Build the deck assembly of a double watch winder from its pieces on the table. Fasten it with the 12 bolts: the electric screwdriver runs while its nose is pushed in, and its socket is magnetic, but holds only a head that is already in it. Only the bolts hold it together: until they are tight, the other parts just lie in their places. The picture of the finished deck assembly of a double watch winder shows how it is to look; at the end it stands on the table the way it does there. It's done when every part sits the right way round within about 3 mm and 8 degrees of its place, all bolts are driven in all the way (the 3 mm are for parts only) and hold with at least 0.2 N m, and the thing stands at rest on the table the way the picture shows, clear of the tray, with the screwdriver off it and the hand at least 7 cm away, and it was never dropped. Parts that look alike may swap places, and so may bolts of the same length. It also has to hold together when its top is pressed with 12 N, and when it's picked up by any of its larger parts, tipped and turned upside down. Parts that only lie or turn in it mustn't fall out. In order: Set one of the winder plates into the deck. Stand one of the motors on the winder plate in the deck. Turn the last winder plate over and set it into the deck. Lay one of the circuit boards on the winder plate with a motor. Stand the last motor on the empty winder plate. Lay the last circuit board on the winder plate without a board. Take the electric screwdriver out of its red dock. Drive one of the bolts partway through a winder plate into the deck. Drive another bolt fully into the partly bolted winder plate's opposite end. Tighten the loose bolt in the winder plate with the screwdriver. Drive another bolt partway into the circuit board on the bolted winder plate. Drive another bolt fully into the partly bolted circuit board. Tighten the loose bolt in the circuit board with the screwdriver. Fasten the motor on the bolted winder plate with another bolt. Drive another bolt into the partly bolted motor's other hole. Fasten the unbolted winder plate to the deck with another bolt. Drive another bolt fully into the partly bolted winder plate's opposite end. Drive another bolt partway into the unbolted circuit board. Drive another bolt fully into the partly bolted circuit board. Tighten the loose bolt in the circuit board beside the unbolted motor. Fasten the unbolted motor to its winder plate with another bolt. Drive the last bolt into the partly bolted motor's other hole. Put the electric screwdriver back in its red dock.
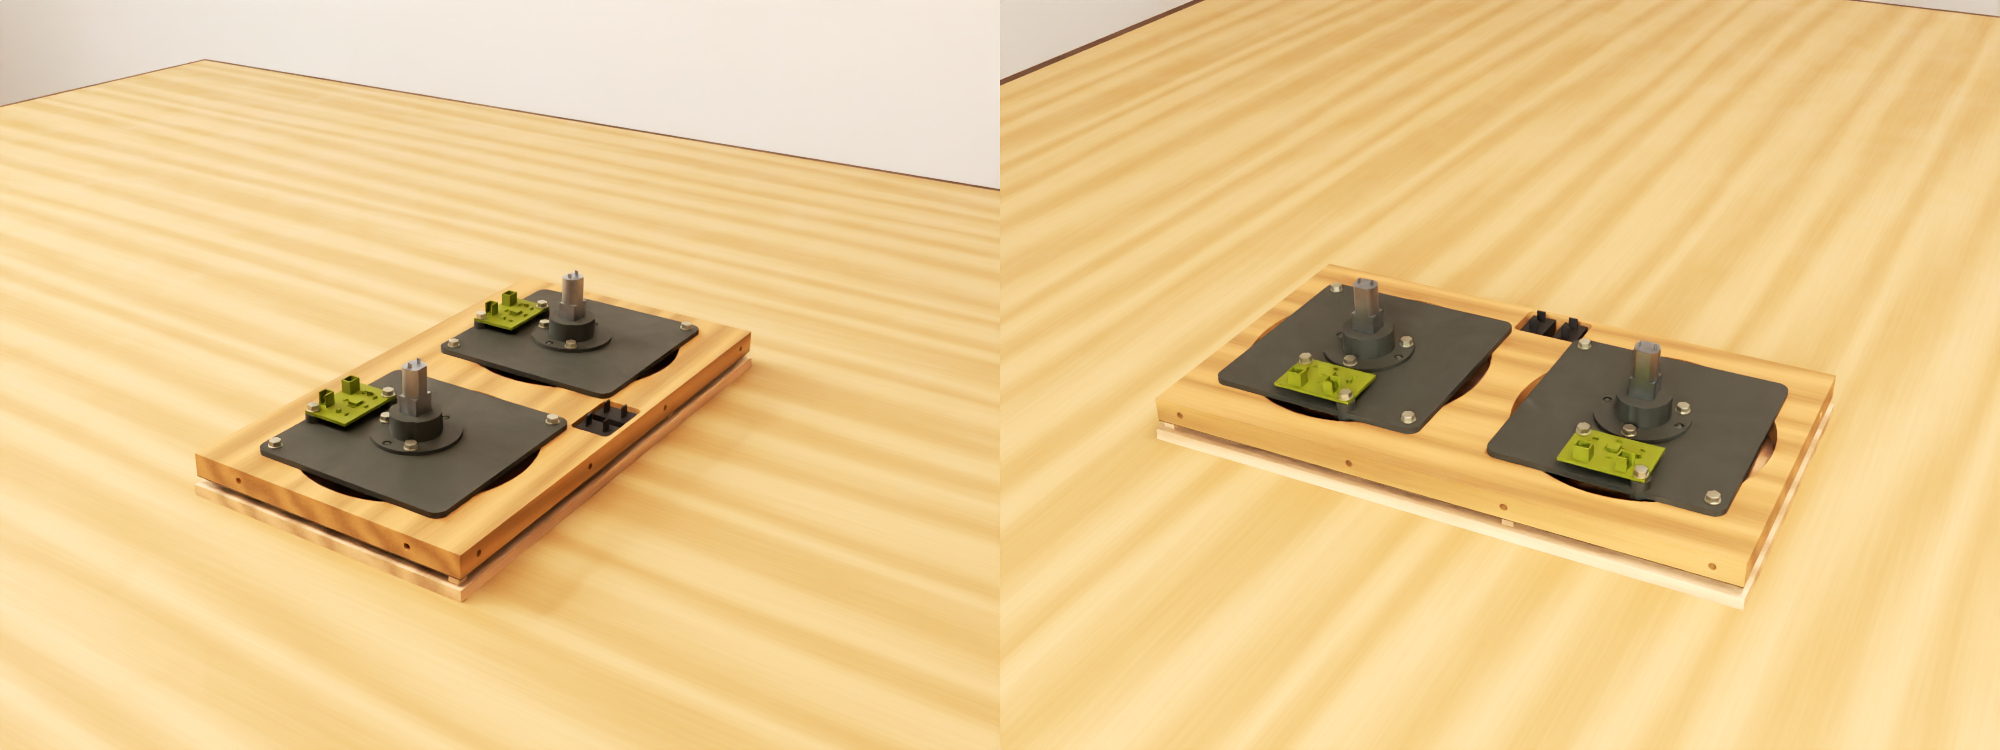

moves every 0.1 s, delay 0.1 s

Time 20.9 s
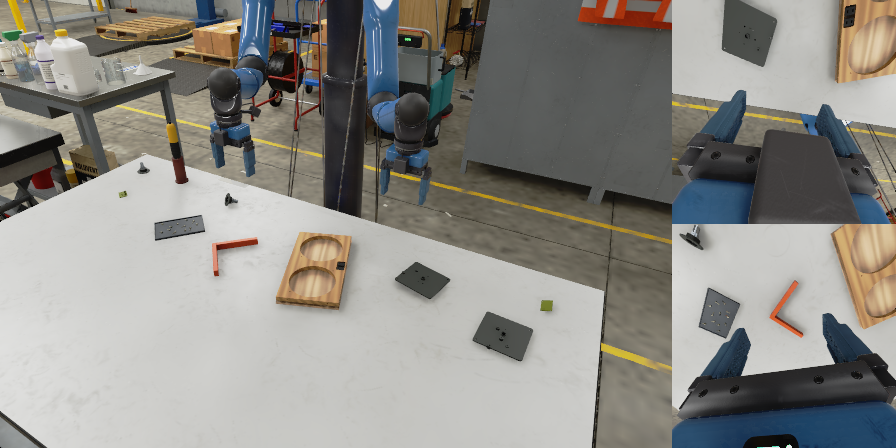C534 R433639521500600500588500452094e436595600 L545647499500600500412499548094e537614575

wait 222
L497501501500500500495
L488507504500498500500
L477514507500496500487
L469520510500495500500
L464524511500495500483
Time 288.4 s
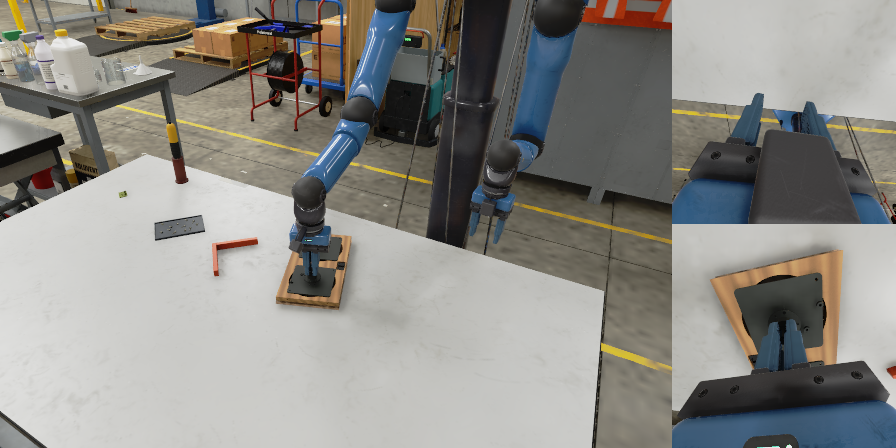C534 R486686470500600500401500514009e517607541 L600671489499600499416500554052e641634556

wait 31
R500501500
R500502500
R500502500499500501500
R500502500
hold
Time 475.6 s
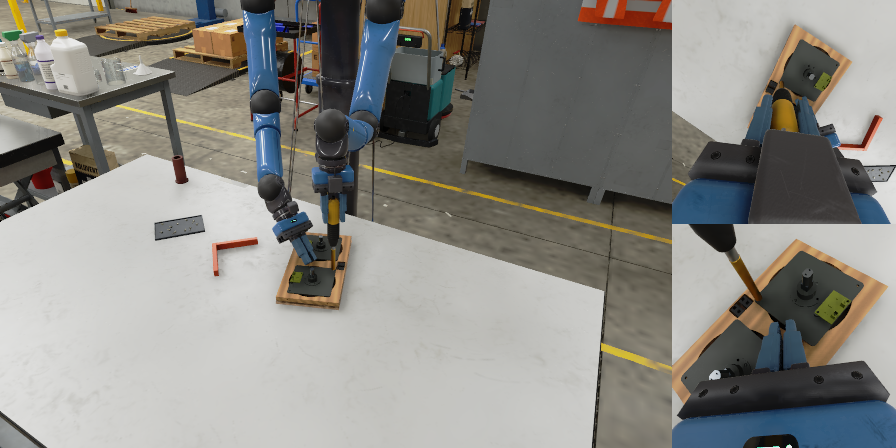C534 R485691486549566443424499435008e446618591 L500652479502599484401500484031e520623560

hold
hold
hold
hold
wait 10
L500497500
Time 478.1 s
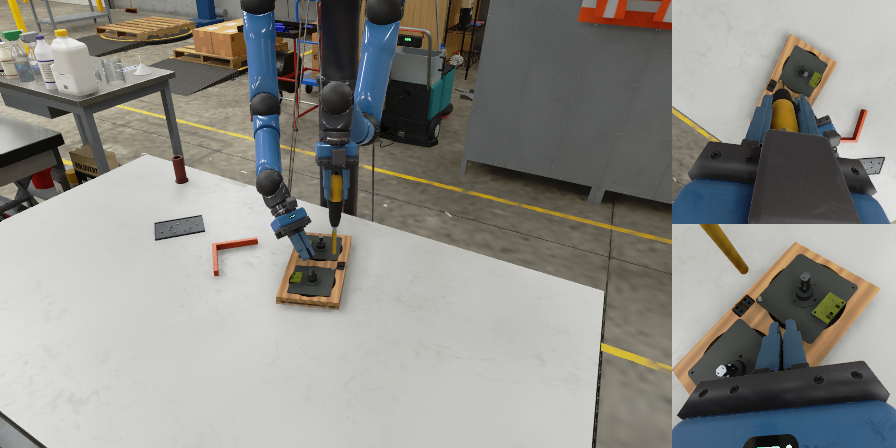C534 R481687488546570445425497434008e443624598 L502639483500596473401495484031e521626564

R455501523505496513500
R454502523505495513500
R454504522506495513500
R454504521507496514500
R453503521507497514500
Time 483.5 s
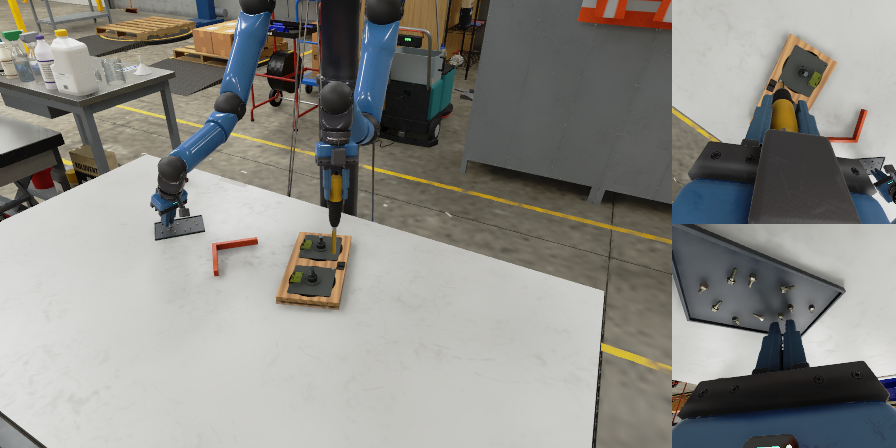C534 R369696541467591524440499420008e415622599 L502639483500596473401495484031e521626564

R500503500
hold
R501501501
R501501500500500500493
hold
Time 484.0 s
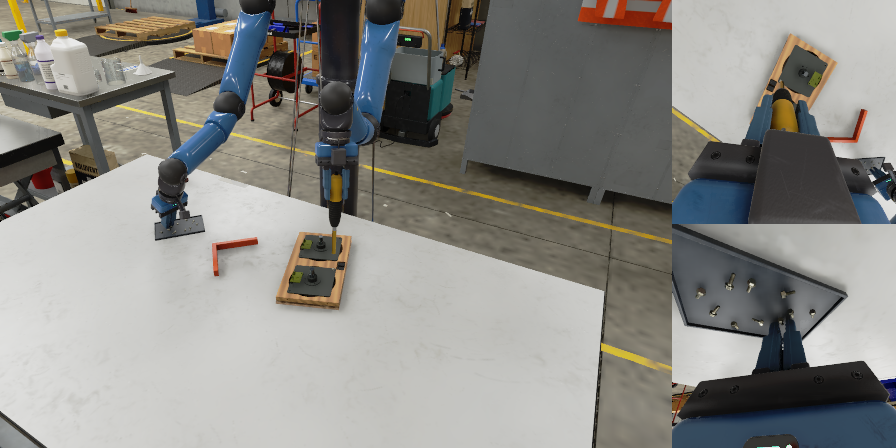C534 R369697541467591524440499420007e415622599 L502639483500596473401495484031e521626564

hold
hold
hold
hold
hold
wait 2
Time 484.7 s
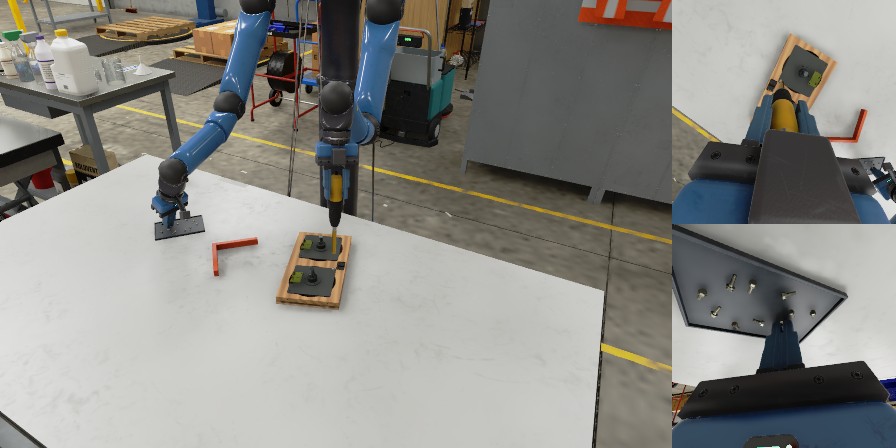C534 R369697541467591524440499420002e415621598 L502639483500596473401495484031e521626564

hold
hold
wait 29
R500493501500499499500 L491499504500501501500
R502482501 L478499510499502503500
R510481500500497493500 L466499517499502505500
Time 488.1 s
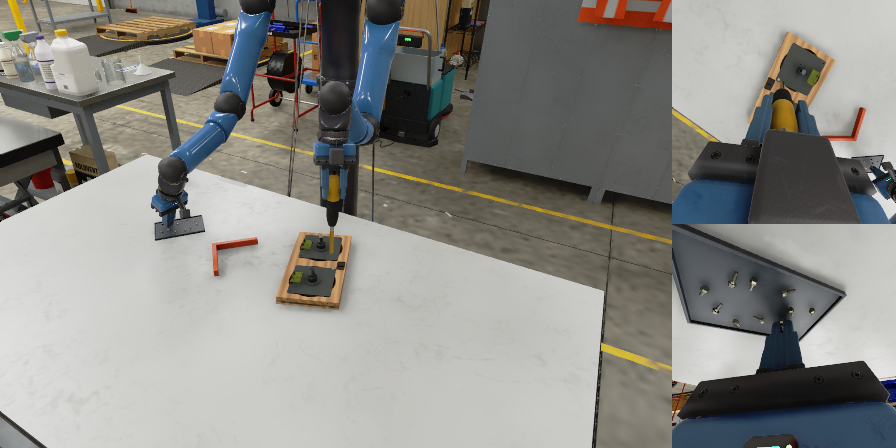C534 R369694540468592523441500420002e416623600 L497639485497596473401493486031e520627565

R523490499499494485500 L458499522499503506500
R532497499498492480500 L456499525499503506500
R535500499496490477500 L458500525500503506500
R537500498495489476500 L459500526501504507500
R537500498495489477500 L460499528501504507500
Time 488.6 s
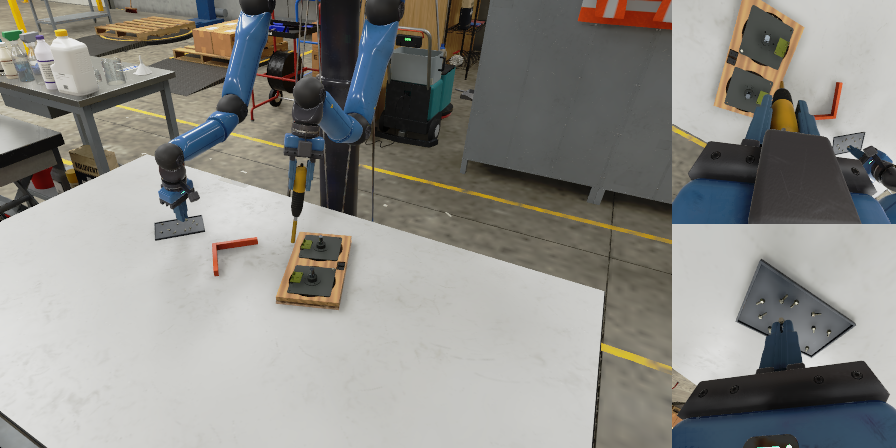C534 R384691540496599517455513412002e416625603 L476639497486595472402483491031e515629571

R537499497493489478500 L462498532501504506500
R537499497492489478500 L464497536502504506500
R537498497491489478500 L467497539503504506500
R537498498489488478500 L470499541503504506500
R535498498489489479500 L469499541503504506500
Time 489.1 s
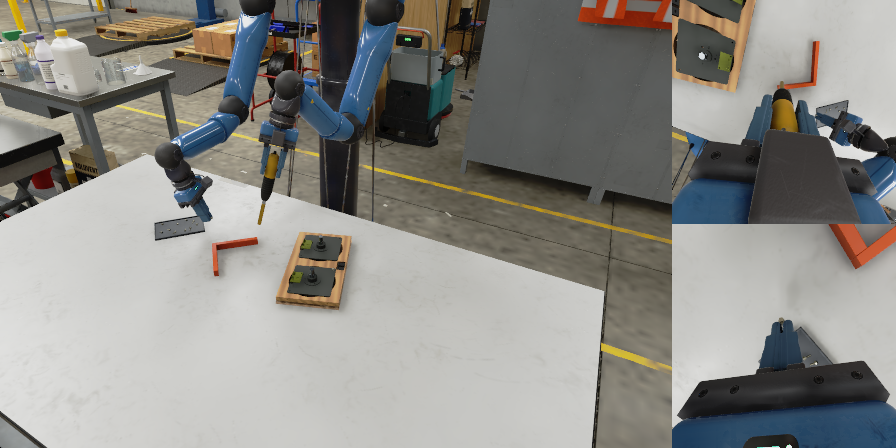C534 R404690538534594506482513403002e416628607 L456639516474594477404472497031e511632579

R533498498489490481500 L467499538503504506500
R525501499491492486500 L468503530503503505500
R515507500495496491500 L473509522503502504500
R507507500497499495500 L481513513502502503500
L489514505
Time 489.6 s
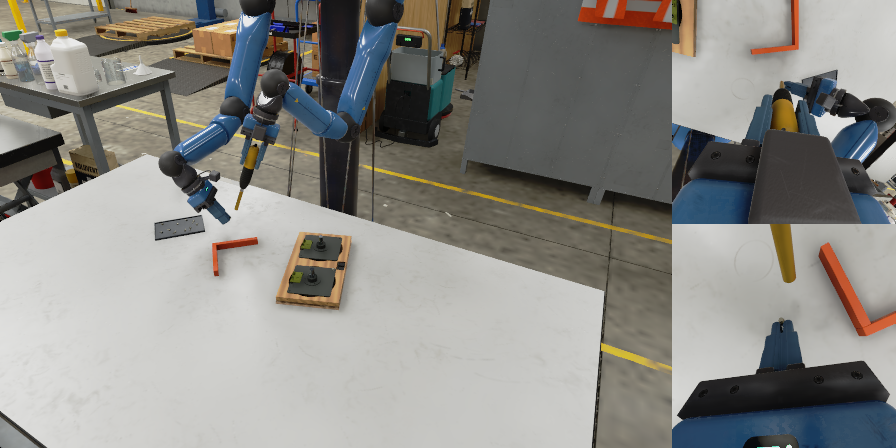C534 R418692537557582499498500400002e417629610 L439642533464592484407464501031e508634587

L495511500
L497508500
L498506500
L498505500
L498504500
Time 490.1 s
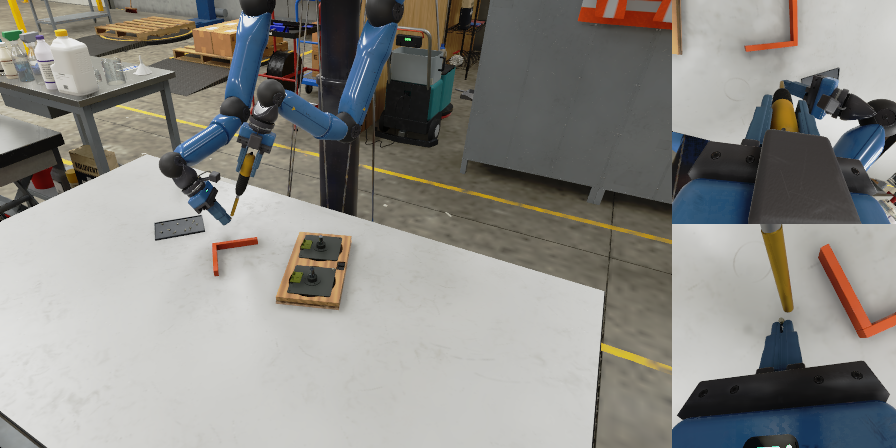C534 R418692537558582498497499400002e417630610 L436648533464592484407463502031e509635589

L498503501
L499502501
L500501500
L500500500
hold
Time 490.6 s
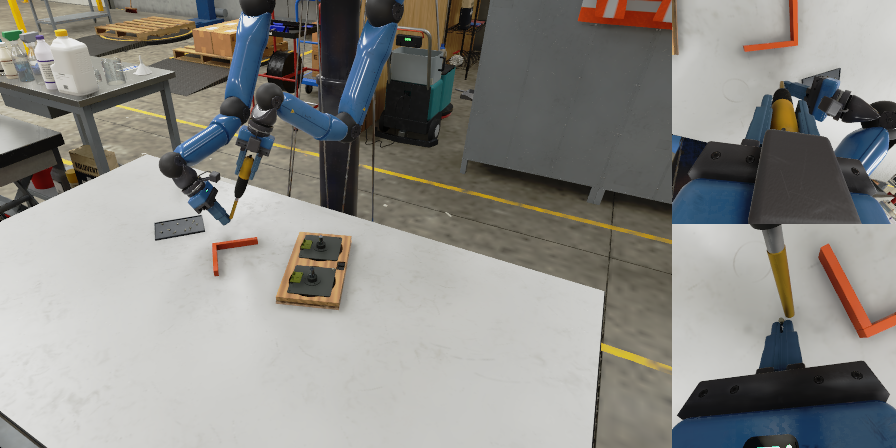C534 R418692537558582498497499400002e417630610 L436650533464592484407463502031e509635589

hold
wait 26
R498498501501500502500 L500495500
R491495501504503506500 L501485500
R482493502507506511500 L506479498
R473496502510509516500 L516482493
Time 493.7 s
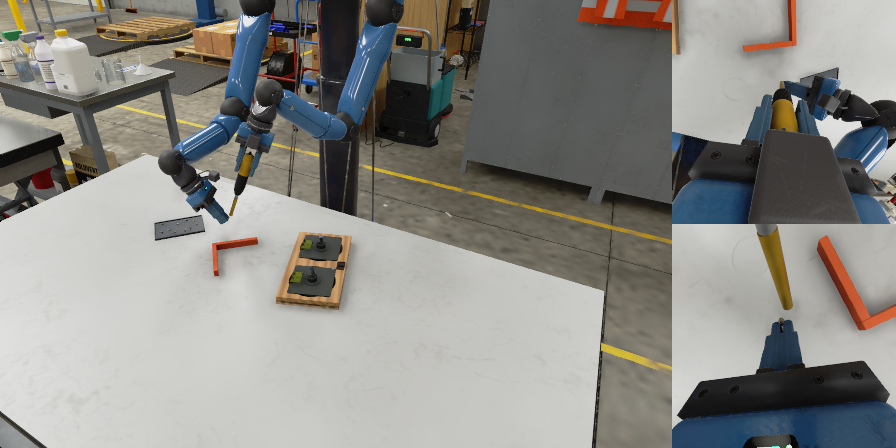C534 R413691538550587500493505400002e417630610 L437645532464592484407463502031e508634588

R466500502512511519500 L522490491
R463501502512511521500 L520495493
R462501502510511522500 L514498496
R462500503509512523500
R462499503508512523500
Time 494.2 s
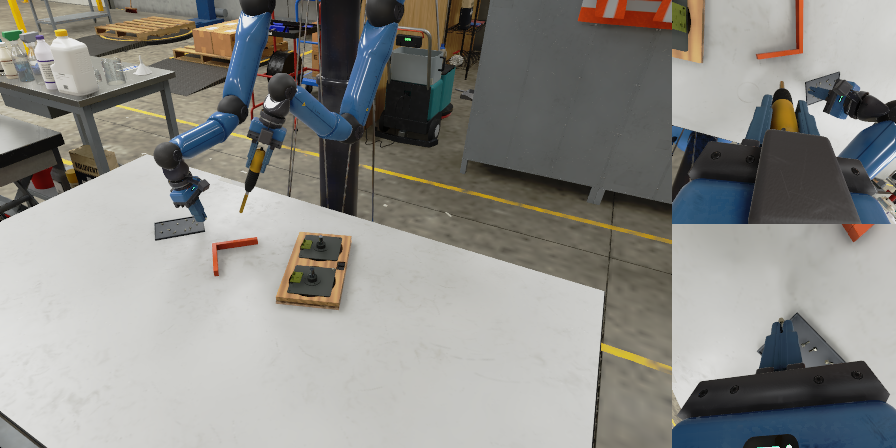C534 R393691539515598512466517407002e416626605 L445642529463592484407463502031e511634586

R462499503506511524500
R462499502505510524500
R463498502504510523500 L501498500
R467499503503509521500
R476502503502506516500
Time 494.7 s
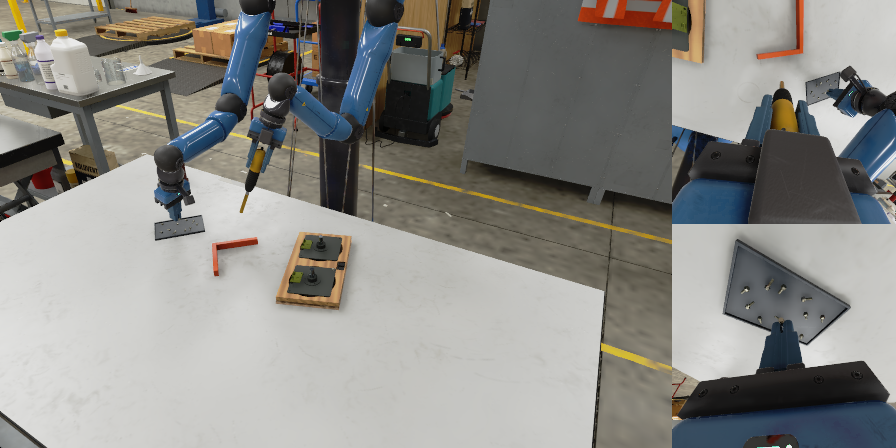C534 R375691540480596521445507417002e416624602 L445642529464592484407463502031e511634586

R484505502501504511500
R492508501500502506500
R498510500
R500511500500500501500
R500509500
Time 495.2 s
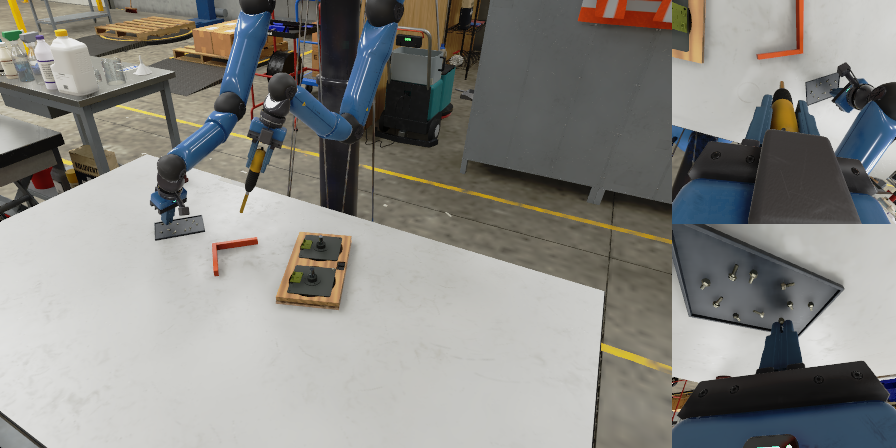C534 R369695541467591524440500420002e416622599 L445642529464592484407463502031e511634586

R500505500
hold
hold
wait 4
R501499500500500500514
R501499500500500500507
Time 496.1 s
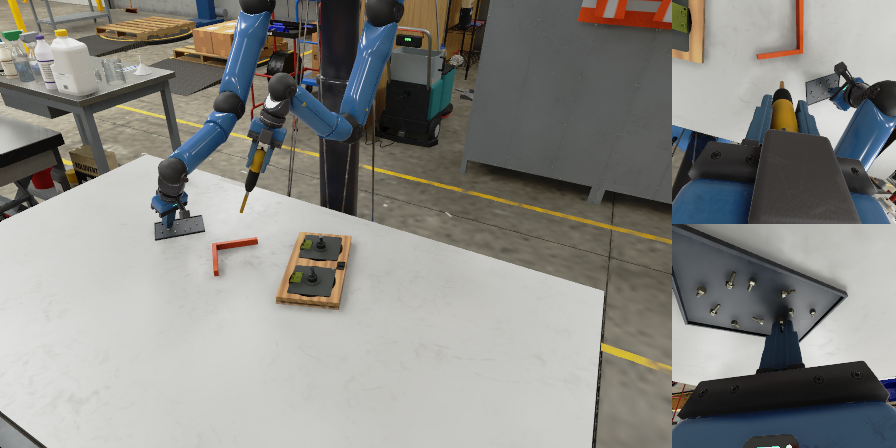C534 R369697541467591524440500420002e415622598 L445642529464592484407463502031e511634586

hold
hold
hold
hold
hold
hold
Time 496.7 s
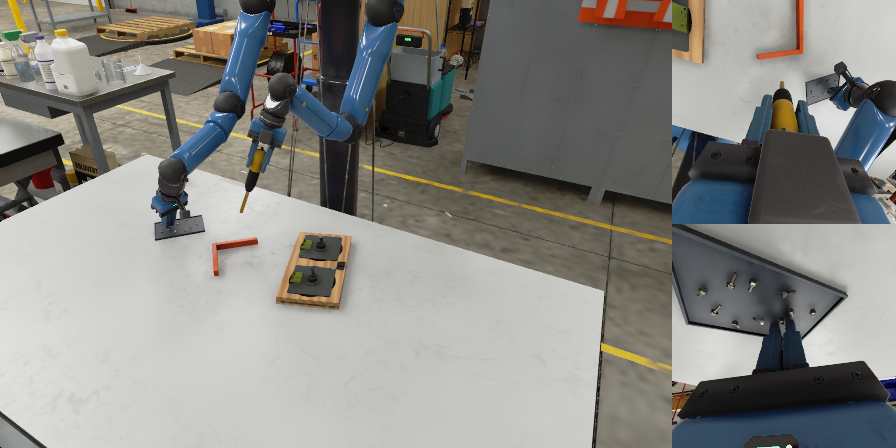C534 R369697541467591524440500420008e415622598 L445642529464592484407463502031e511634586

hold
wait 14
R501495500500500499500 L499502504500500502500
R505485500499499496500 L497509513500500508500
R513479500499497492500 L496515519500500511500
R526483500498495484500 L495515516500500509500
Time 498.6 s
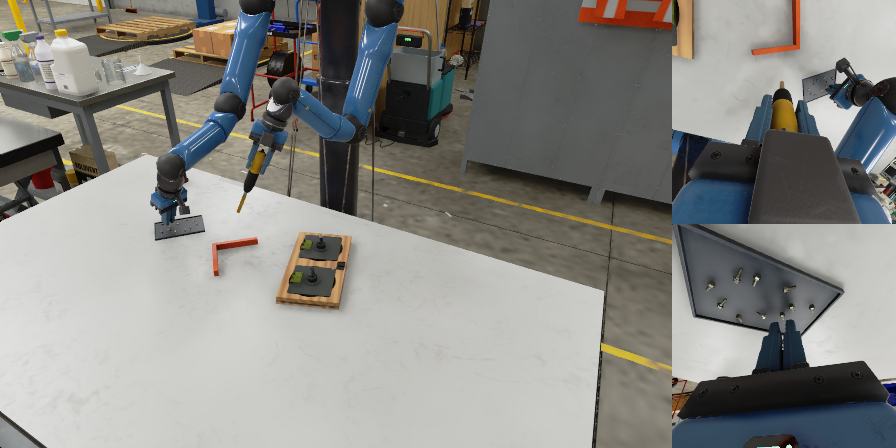C534 R371691540473593523442503419008e416624601 L444646534455588484411455501031e516638592

R535490500497493479505 L494512509500500505500
R537493499495491477500 L494510503500500502500
R537493498494490476500 L495508501
R536491497494489476500 L497506500
R536491497493488477505 L498504500
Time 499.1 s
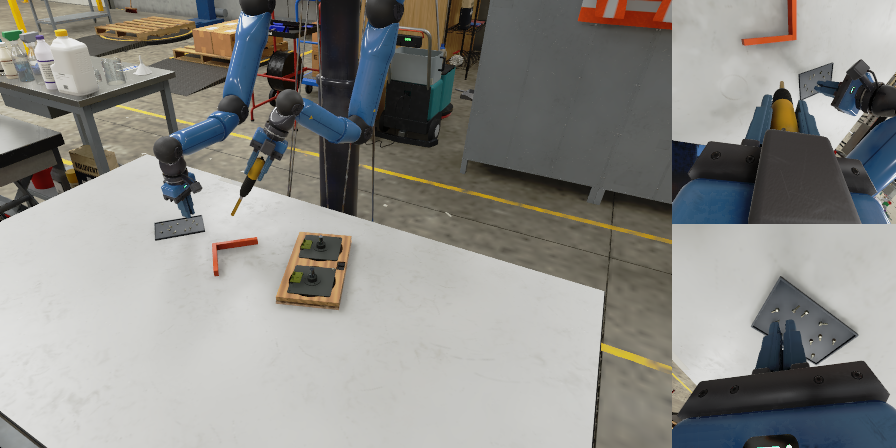C534 R389687540507599513459515410010e416627605 L441652536451586484413451501031e519639596

R537491497491488478500 L498503501
R537491497490488478500 L498502501
R536491498489487478500 L499502500
R533493499488487480500
R528499499489490483503 L500500500
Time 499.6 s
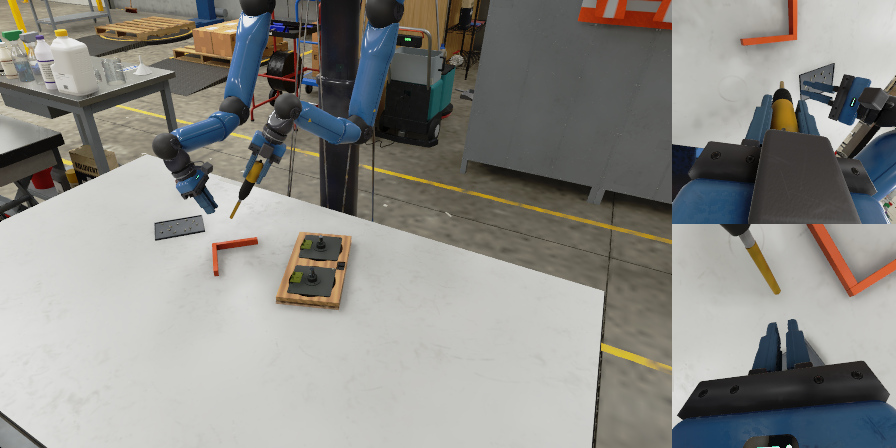C534 R409682538544590502488508401013e416629609 L440654536451586484413451501031e519639596

R521506499492493487500
R511510499496496493494
R503511499
R500510500
R499508500
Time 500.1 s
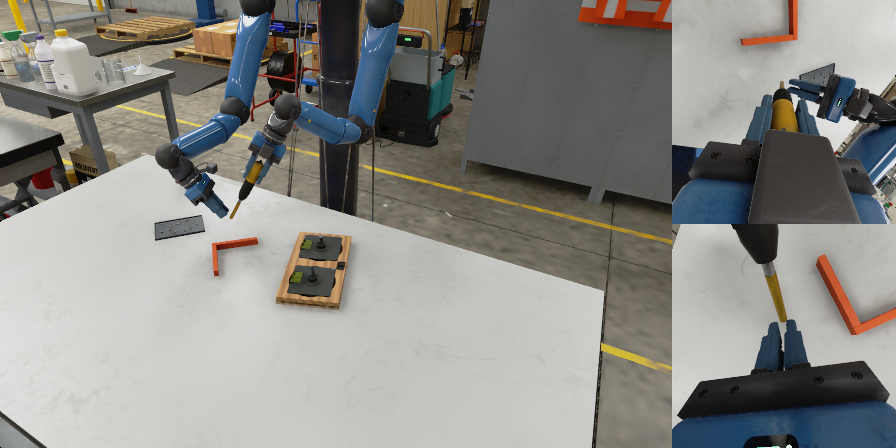C534 R416686538557582499498500400009e416630611 L440654536451586484413451501031e519639596

R499506500
R500505500
R500504500
R500503500
R500502501
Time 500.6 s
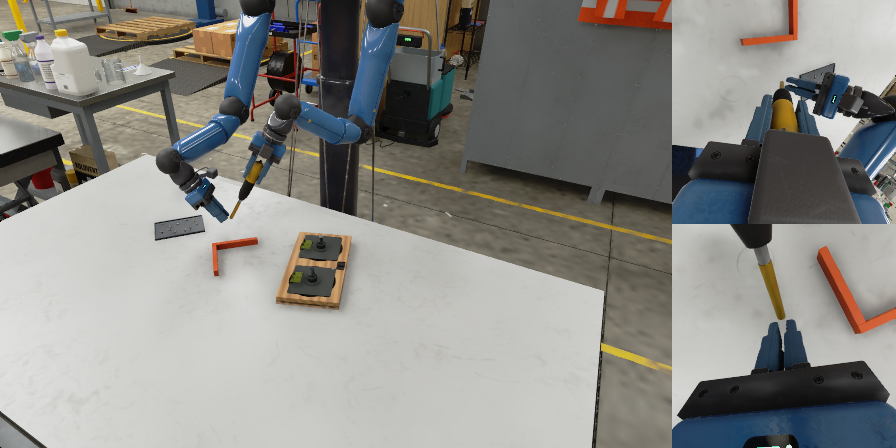C534 R416689537557582499498500400009e416629610 L440654536451586484413451501031e519639596

R500502501
hold
hold
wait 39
R502501500
R504504500
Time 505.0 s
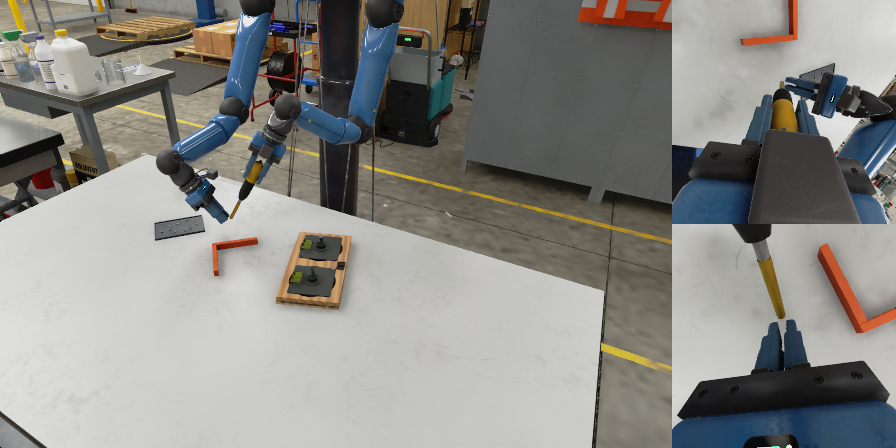C534 R416690538557582499498500400009e416629610 L440654536451586484413451501031e519639596

R504505501
R504505501
R503504500
hold
hold
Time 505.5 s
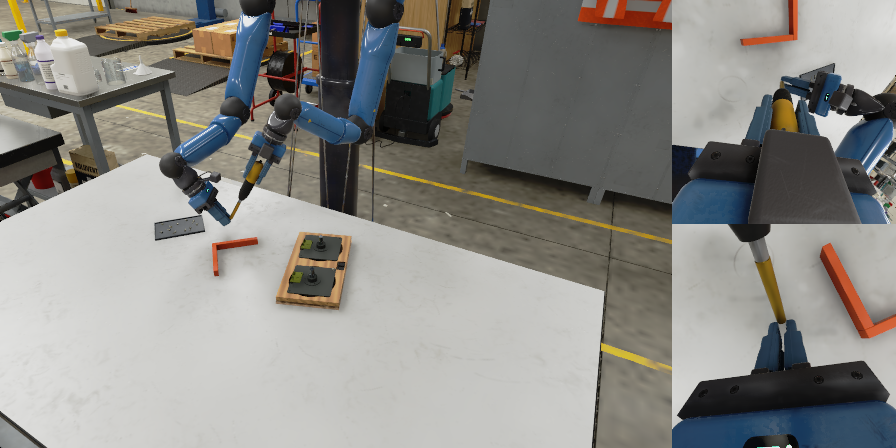C534 R418693538557582499498500400009e417630610 L440654536451586484413451501031e519639596

R500499500500500500491
hold
hold
hold
hold
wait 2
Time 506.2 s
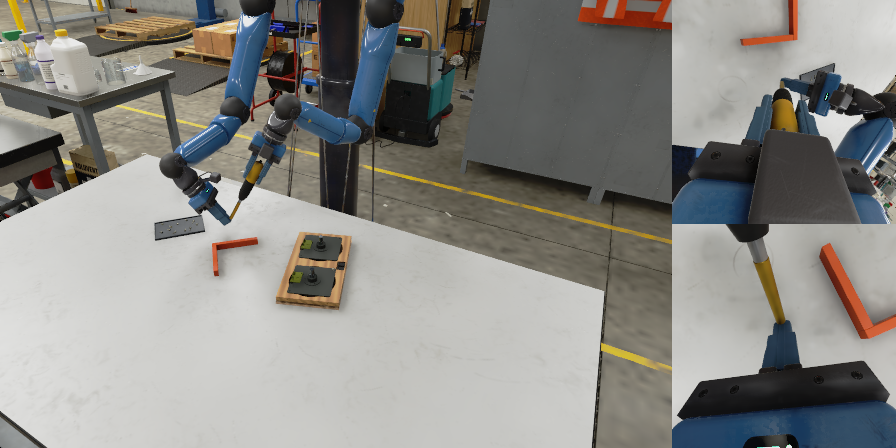C534 R418693537557582499498500400000e417629610 L440654536451586484413451501031e519639596

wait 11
L501497501
L502495501
L503494500
L503494499
L502494500
L504492500
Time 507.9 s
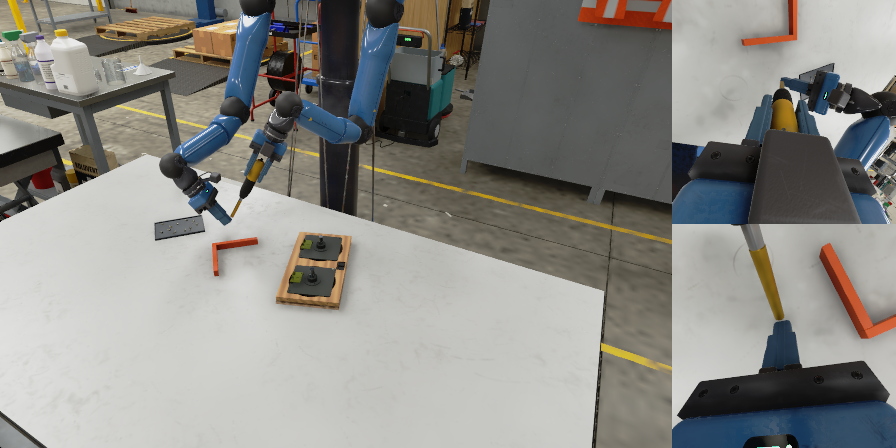C534 R418693537557582499498500400000e417629610 L441652536451586484413451501031e519639596

L507486500
L509483500
L509483500
L507487500
L504493500
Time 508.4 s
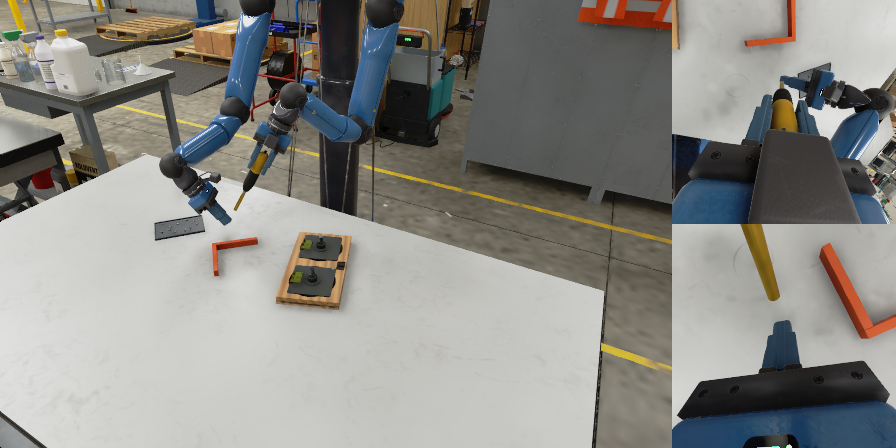C534 R418693537557582499498500400000e417629610 L444645535451586484413451502031e519639594

L501498500
hold
hold
hold
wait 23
R498499501499499502500 L504499499
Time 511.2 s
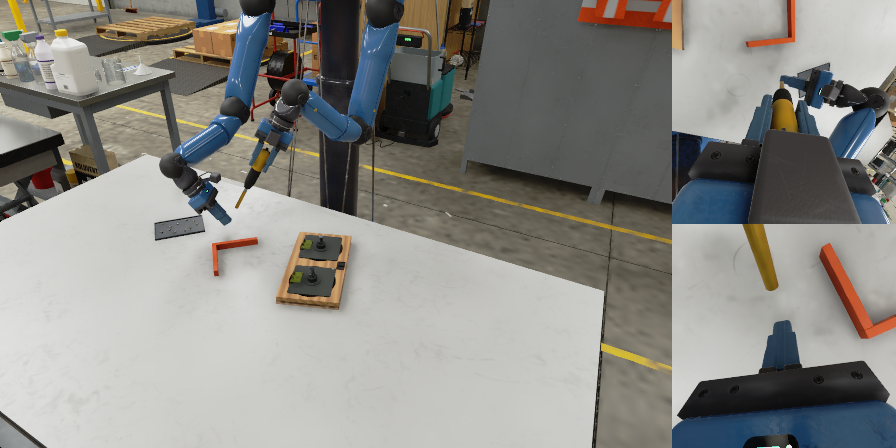C534 R418693537557582499498500400000e417629610 L445644535451586484413451501031e518639594

R491495501498497506500 L513499496
R482493501496495511500 L521499494
R473497500494492517500 L522500493
R467501499493490521500 L517500494
R465501499493489523500 L508499497
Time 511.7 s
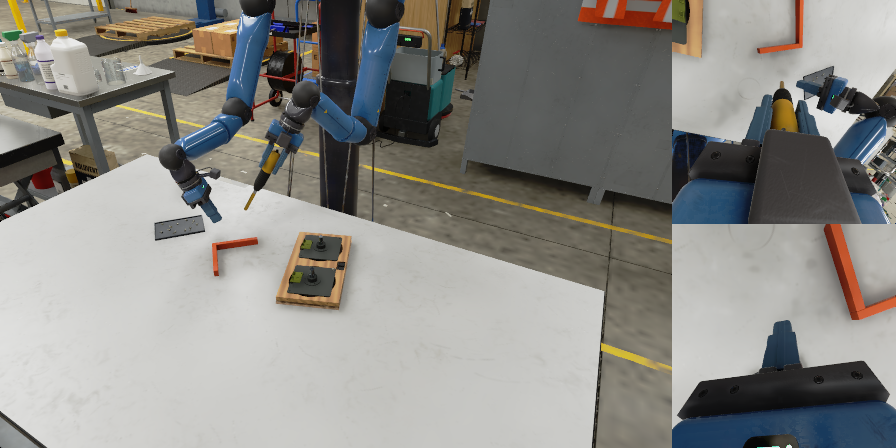C534 R408691537539592497509493401000e418631612 L454644532451586484413451502031e522639595

R464501500493488523500 L502499499
R464500500494488523500
R465500500496488524500
R466500500497487524500
R468500499498488522500
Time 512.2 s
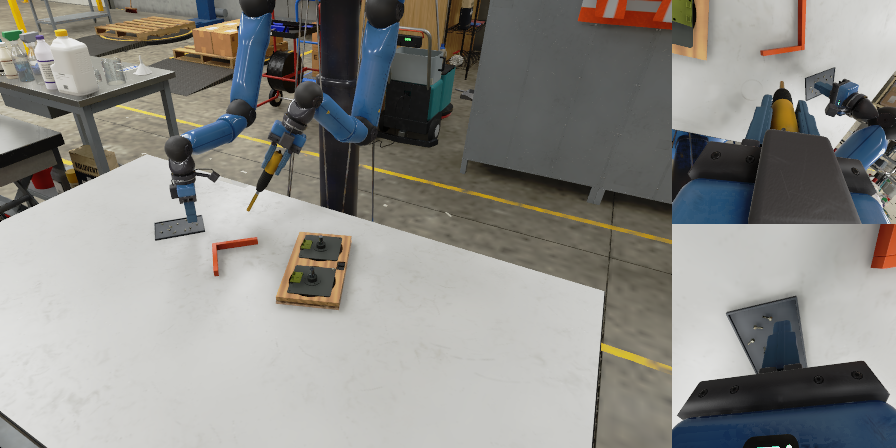C534 R389692537498600491535492407000e420633616 L455644532451586484413451502031e522639595

R474502500499491517500
R482504500499494512500
R491508500499496507500
R497511501
R499512501500500501500
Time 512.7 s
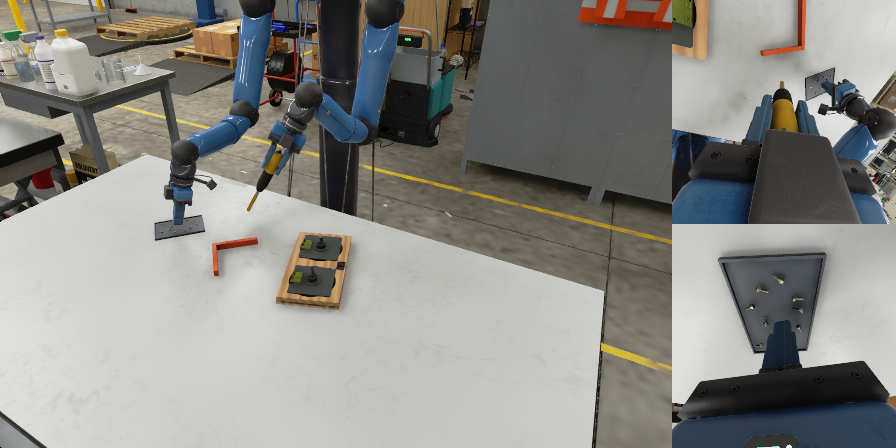C534 R378694537476596487548500412000e422635619 L455644532451586484413451502031e522639595

R500510501
hold
R501501500
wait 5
R500501500500500500514
R500501500500500500509
hold
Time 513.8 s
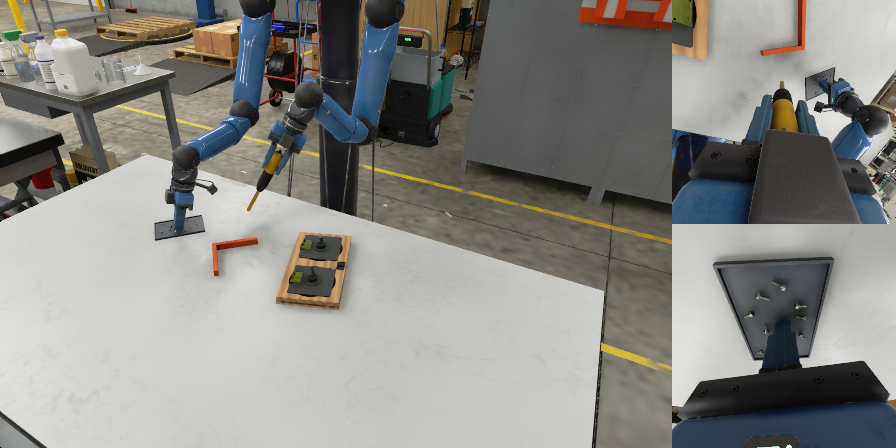C534 R378698537475596487548501412000e422635619 L455644532451586484413451502031e522639595

hold
hold
hold
hold
hold
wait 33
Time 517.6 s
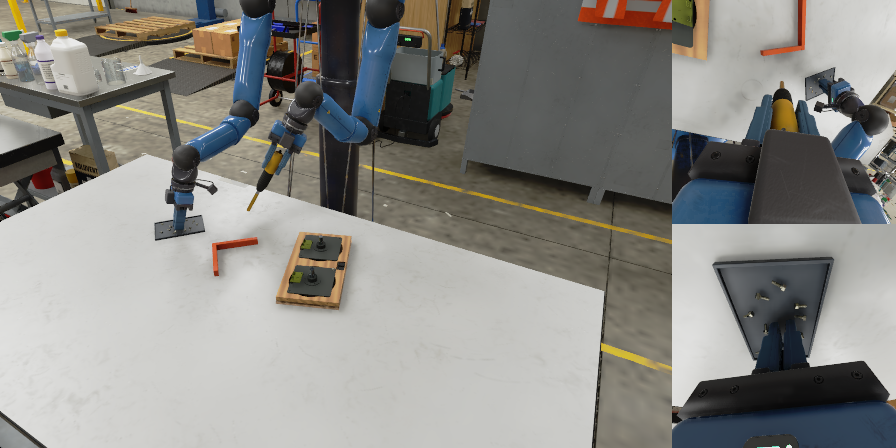C534 R378698537476596487548500412008e422635619 L455644532451586484413451502031e522639595

hold
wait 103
R500498501500502500500
R498487501500507500500
R495480501501515500500
R492485503502527500500
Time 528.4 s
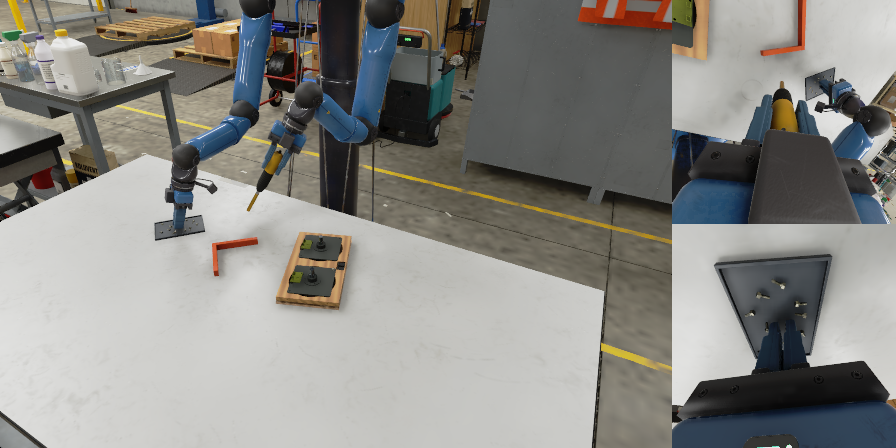C534 R378695537475596488543500410008e422635618 L455645532451586484413451501031e522639595

R489494504502537502500
R488497505502540504500
R489497505502539506500
R489497505501538508500
R490499504500534508500
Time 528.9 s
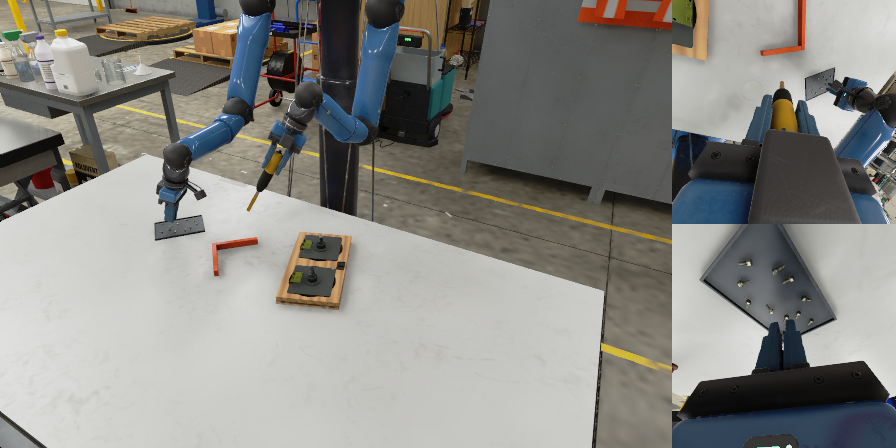C534 R372691539469595510480504402008e419629608 L455644532451586484413451501031e522639595

R493503503500523506500
R496505502500513504500
hold
hold
hold
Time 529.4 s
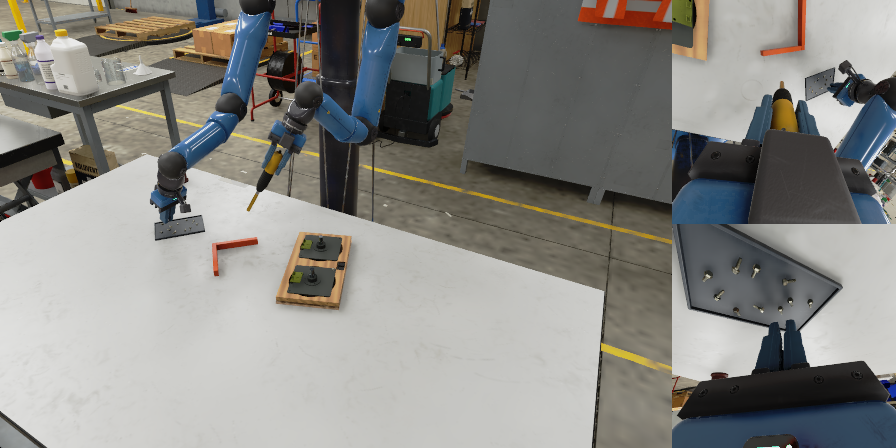C534 R368692541466591523444500417008e416624601 L455644532451586484413451501031e522639595

hold
hold
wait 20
R500501501
R500504501
R500506501500501500500
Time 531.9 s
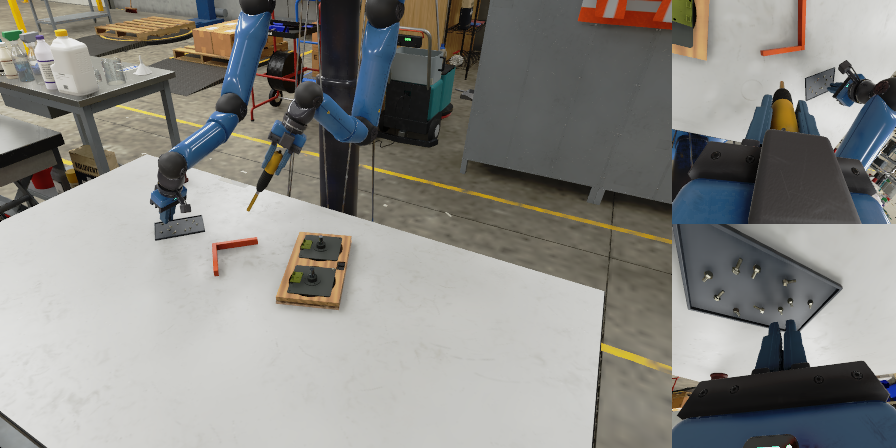C534 R369693541466591523444500417008e416624601 L455644532451586484413451502031e522639595

R499506501
R499506501
R500505501
R501504500
R501503499
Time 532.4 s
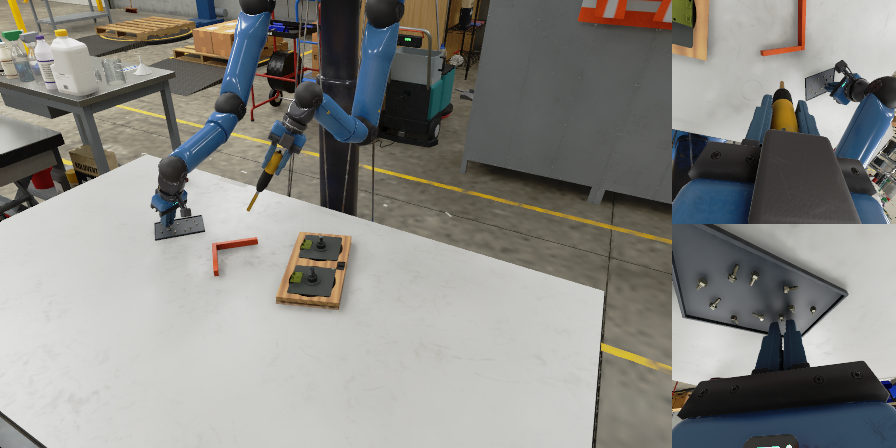C534 R368696541467591523444500417008e416623600 L455644532451586484413451502031e522639595

R500502500
R500501500
hold
R500501500500500500492
hold
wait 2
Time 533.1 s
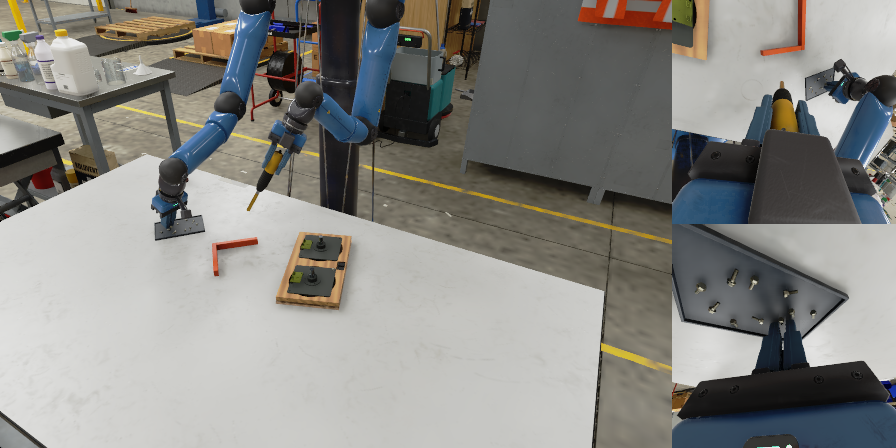C534 R368697541466591523444500417008e416622599 L455644532451586484413451502031e522639595

hold
hold
hold
hold
hold
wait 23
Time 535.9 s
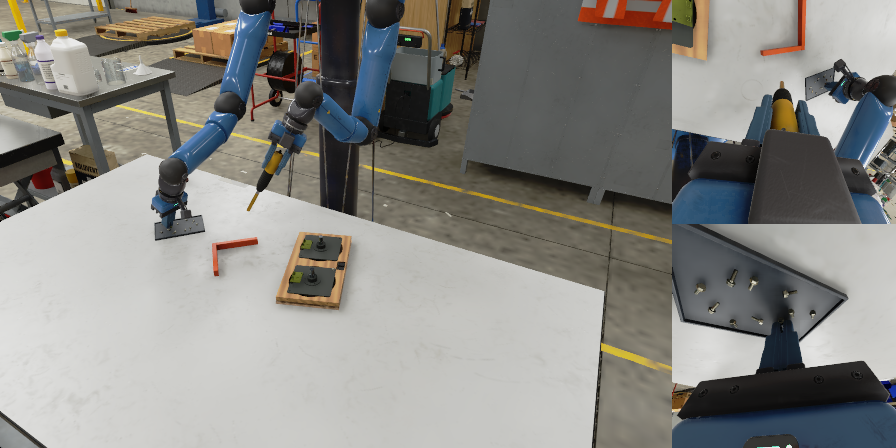C534 R368697541466591523444500417002e416622599 L455644532451586484413451502031e522639595

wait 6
R501494501
R503482501500499499500
R512480499499497493500
R525489499498494485500
R533496499498492480500 L492495502500500498500
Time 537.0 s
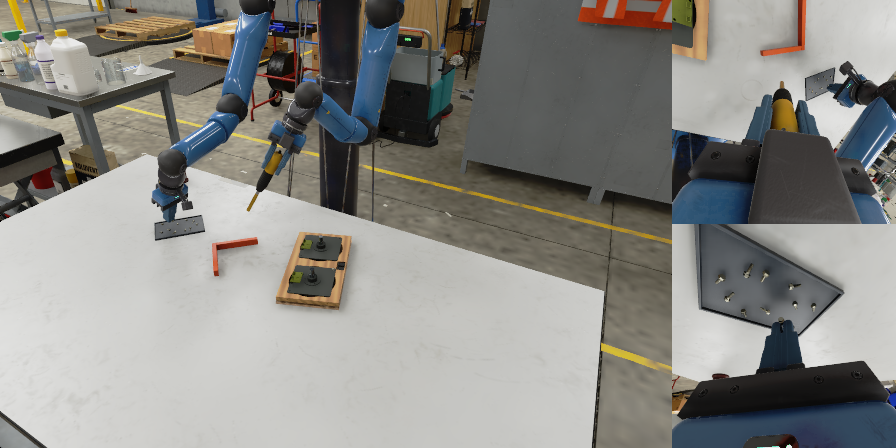C534 R374691540476595520448505414002e417625603 L455644532451586484413451502031e522639595

R535499499497491478500 L478491502500500495500
R535501498496491477500 L468491503500500492500
R535502498495490476500 L465495504500500492500
R536501498494489477500 L471503504499500494500
R538499498493489478500 L482510502
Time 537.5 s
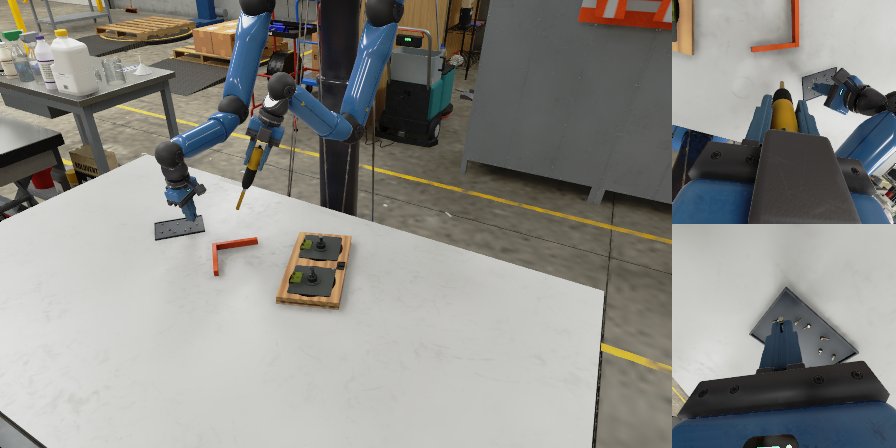C534 R394691539515598511470515406002e416627606 L439643533463592484407463502031e509635588

R539498497491490478500 L492511501500500500500
R539498497490490478500 L497509501
R537499497490490479500 L498507500
R534498497490490481500 L498505500
R525501498491493485500 L497504500
